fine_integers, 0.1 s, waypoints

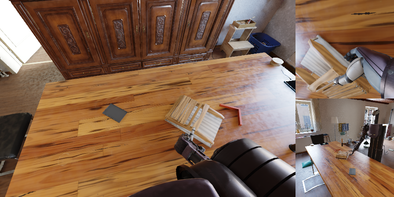R 278 -378 70, 50 -83 -24, -12 21 -97, 64, tips 13 1 104, 17 78 105, 4 78 105, -10 78 102, -23 78 91. Base. Head -24 53. Camera 117 -33 784, 55 -24 -80, -41 -91 0
27759,-37752,6993,-5941,21661,-16946,6432,1271,96,10436,1749,7786,10514,355,7789,10515,-1022,7846,10221,-2319,7831,9052,0,0,0,-4190,9263

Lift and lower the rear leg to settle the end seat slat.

27945,-38047,6571,-5821,21596,-16910,6362,1281,72,10432,1746,7792,10511,351,7770,10514,-1026,7827,10223,-2331,7950,9044,18,59,4,-4150,9263
